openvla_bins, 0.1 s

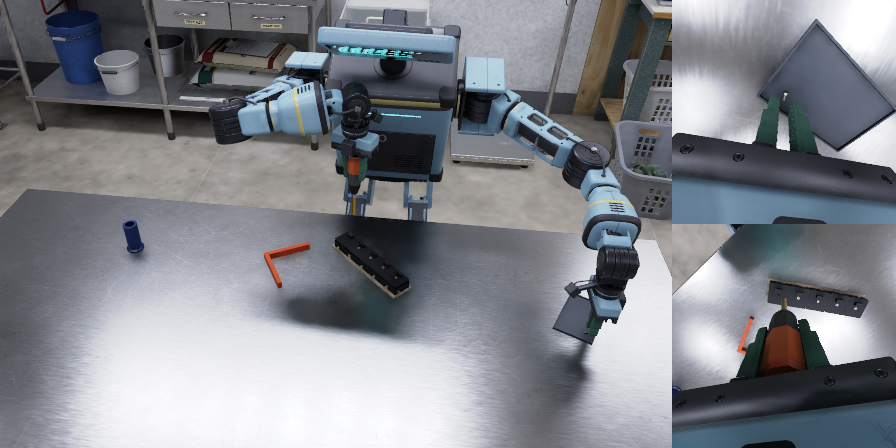R 48 -130 1605, 1 79 61, 87 29 -39, 33. L 617 248 1483, 0 79 62, 13 -61 78, 13. Base. Camera 1133, 0 -79 -61

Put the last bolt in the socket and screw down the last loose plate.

128 128 128 128 128 128 1 127 129 128 128 132 131 30 128 128 128
